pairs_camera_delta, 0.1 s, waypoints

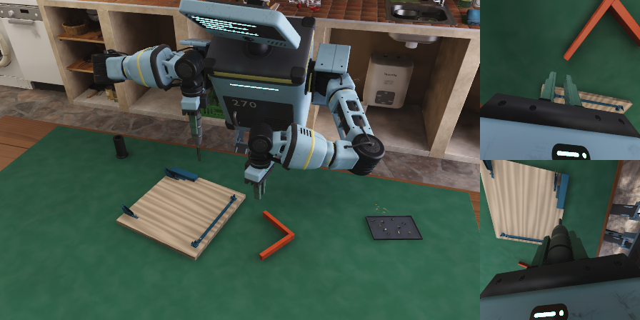R -143 -107 1213, 1 80 61, 10 -60 79, 35. L 62 105 1195, 2 80 61, -49 53 -69, 17. Base. Camera 889, -1 -80 -60

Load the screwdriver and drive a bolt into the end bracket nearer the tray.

R: position x=-1 y=-1 z=+0 rotation rx=+0.2 ry=+0.0 rz=-0.1 grip=-10 | L: position x=+0 y=+0 z=+1 rotation rx=-0.6 ry=-0.3 rz=-0.4 | base forward=+3 left=+14 turn_left=+0.0
